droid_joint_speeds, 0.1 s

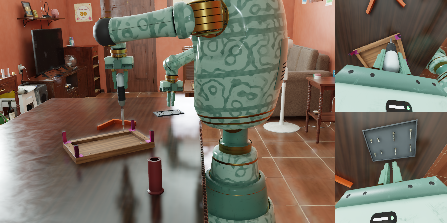R joints 50 66 -74 103 86 -78 -72, 406 -366 65, 6 1 -100, -72 -69 -5, 10. L joints 89 11 -91 83 116 -104 32, 482 5 226, 1 -2 -100, -95 -30 0, 32. Torso joints 370. Base. Camera -227 1250 483, 36 -90 -26, -93 -37 -3

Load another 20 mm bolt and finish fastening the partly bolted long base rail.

[-0.01, -0.10, 0.00, -0.42, 0.24, -0.04, -0.09, 0.91, 0.00, 0.00, 0.00, 0.00, 0.00, 0.00, -0.01, 0.80, 0.000, 0.000, 0.000, 0.00]
